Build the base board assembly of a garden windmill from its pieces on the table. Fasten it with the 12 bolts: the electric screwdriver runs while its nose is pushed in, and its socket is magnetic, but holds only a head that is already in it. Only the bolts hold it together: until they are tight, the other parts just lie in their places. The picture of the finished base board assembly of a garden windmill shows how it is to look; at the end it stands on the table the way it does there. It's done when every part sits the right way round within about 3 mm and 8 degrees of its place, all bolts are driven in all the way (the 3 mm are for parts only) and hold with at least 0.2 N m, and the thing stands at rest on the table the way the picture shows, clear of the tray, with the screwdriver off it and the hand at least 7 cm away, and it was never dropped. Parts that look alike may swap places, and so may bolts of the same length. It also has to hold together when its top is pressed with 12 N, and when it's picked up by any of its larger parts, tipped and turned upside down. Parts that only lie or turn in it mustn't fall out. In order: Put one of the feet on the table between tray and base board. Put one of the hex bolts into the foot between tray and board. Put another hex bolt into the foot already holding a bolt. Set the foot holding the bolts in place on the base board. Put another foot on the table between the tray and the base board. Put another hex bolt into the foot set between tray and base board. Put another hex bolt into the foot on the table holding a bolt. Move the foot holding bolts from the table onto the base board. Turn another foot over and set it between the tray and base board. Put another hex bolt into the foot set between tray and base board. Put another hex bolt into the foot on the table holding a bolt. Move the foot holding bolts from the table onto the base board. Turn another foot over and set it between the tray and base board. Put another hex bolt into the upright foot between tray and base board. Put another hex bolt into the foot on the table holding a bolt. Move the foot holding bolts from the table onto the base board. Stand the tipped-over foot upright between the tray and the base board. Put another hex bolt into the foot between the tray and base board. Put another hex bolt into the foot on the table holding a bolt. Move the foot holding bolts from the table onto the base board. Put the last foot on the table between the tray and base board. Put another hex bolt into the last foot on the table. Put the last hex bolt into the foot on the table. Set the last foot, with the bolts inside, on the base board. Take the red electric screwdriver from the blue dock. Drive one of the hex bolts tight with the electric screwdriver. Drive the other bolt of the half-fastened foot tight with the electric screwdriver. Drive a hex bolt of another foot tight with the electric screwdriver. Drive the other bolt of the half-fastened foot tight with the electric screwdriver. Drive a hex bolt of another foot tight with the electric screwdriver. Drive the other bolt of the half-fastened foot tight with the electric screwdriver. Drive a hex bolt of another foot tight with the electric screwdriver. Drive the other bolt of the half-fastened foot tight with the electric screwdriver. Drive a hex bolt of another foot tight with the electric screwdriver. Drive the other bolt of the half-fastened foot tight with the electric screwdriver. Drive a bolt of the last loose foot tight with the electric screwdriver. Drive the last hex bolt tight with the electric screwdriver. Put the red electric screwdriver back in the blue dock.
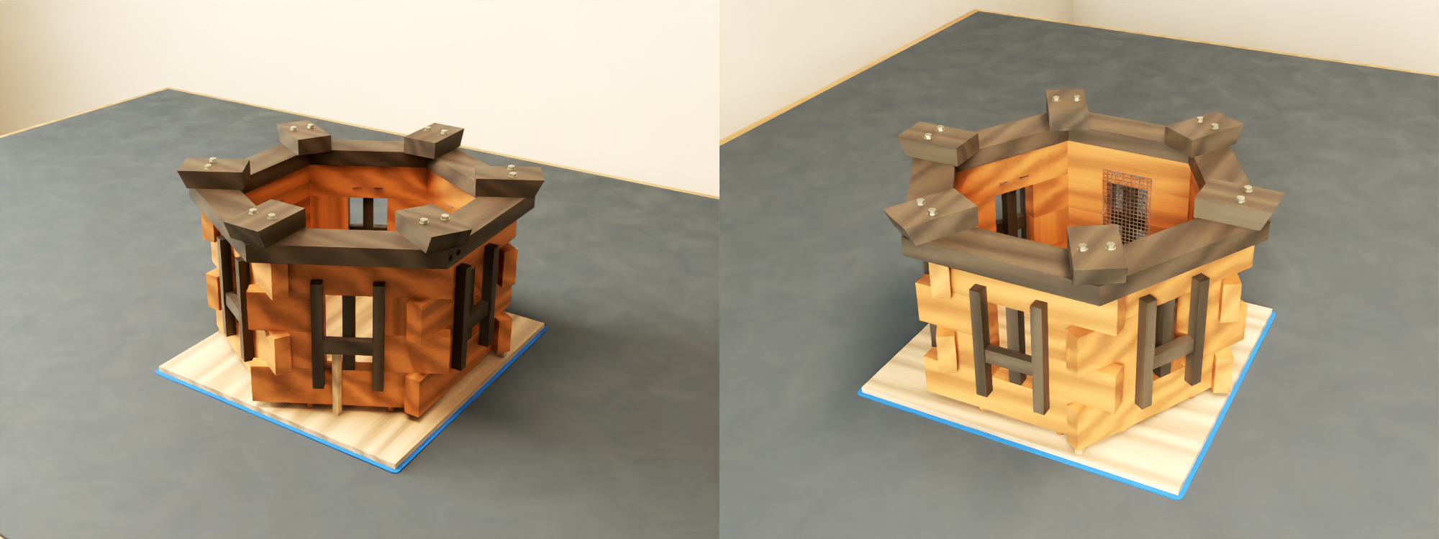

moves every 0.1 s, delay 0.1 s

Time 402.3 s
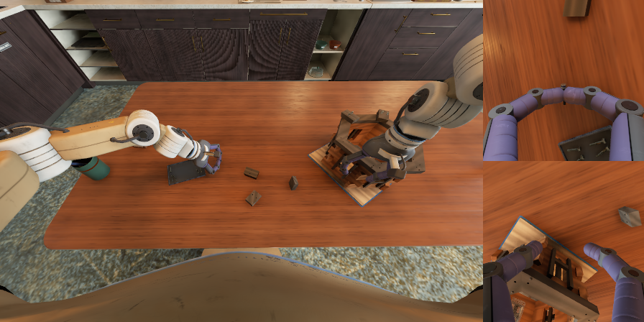C555 R586600307499600499407499536048t500467646i500532647e625512277 L483630342546582534491542410000t500507629i500494630e401561294 E500555

L519497496497488488500
L519497496498488488500
L519498496497488487500e504514494
L519498497497488487500
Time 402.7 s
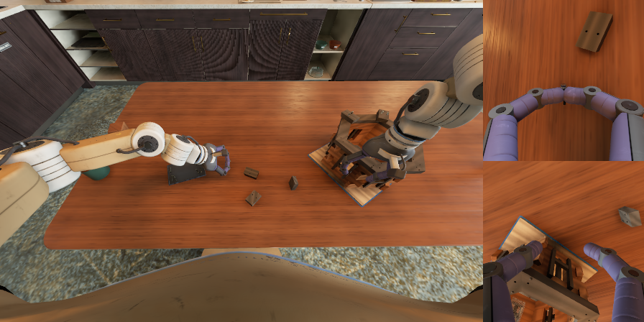C555 R586601307499600499407499536048t500467646i500532647e625512277 L491630341553576539514537408000t500507629i500494630e402567292 E500555

L519498497497489487500
L520498497496489487500
L519497497496489487500
L519497497496489487500
